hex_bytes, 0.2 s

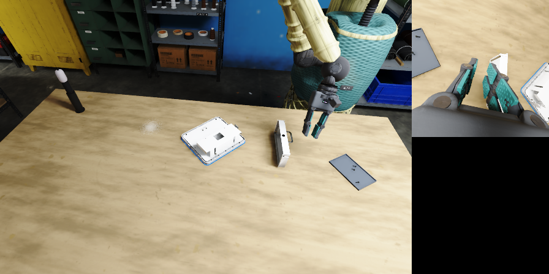R 394 605 590, -22 86 -46, -95 -9 29, 23. Base. Camera 750, 0 73 68, 100 1 0

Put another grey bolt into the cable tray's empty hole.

85D7158757D696E91CD3C800800800
